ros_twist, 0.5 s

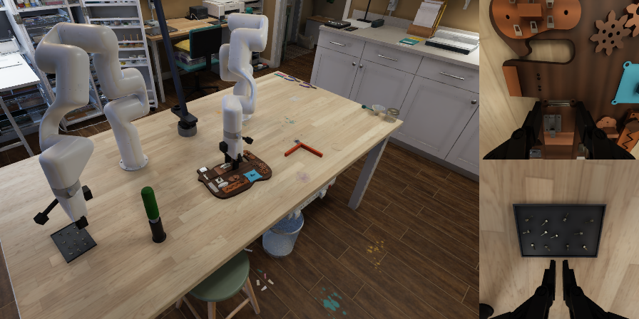R 314 -627 67, 1 -7 -100, -100 -9 0, 10. L 378 -11 37, 0 -1 -100, 99 -10 0, 50. Camera 1099 -630 826, -57 53 -63, 66 75 2

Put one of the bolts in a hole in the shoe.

right_twist: {linear: {x: -0.027, y: -0.021, z: -0.017}, angular: {x: 0.62, y: 0.08, z: 0.03}}
right_gripper: {position: 0.010}
left_twist: {linear: {x: 0.000, y: 0.000, z: 0.000}, angular: {x: 0.00, y: 0.00, z: 0.00}}
left_gripper: {position: 0.039}
